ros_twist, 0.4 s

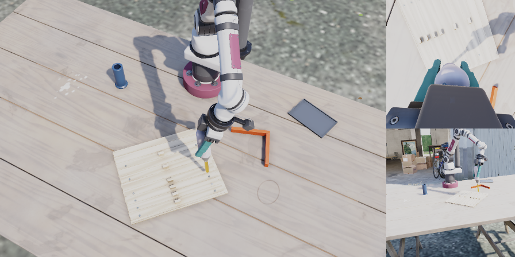R 366 160 180, 10 -28 -95, -94 -35 0, 36. Camera 862 392 1091, -49 -25 -83, -46 89 0

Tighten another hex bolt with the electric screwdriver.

twist: {linear: {x: -0.007, y: 0.049, z: 0.009}, angular: {x: -0.25, y: -0.10, z: -0.01}}
gripper: {position: 0.026}
